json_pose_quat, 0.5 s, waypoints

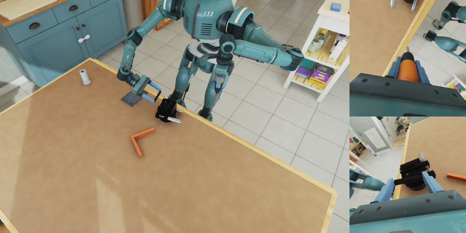R 485 -5 131, -25 86 -44, 97 21 -14, 74. L 350 290 292, 0 0 -100, -94 -34 0, 35. Base. Camera 1122 616 1019, -50 -39 -77, -61 79 0
{"right": {"position": [0.485, -0.005, 0.131], "rotation": [0.445, -0.561, -0.638, -0.285], "gripper": 0.074}, "left": {"position": [0.350, 0.290, 0.292], "rotation": [0.001, 0.819, -0.574, 0.000], "gripper": 0.035}, "base": [0.000, 0.000, 0.000]}

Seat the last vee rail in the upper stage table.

{"right": {"position": [0.487, 0.040, 0.129], "rotation": [0.483, -0.477, -0.636, -0.367], "gripper": 0.064}, "left": {"position": [0.350, 0.290, 0.293], "gripper": 0.026}}
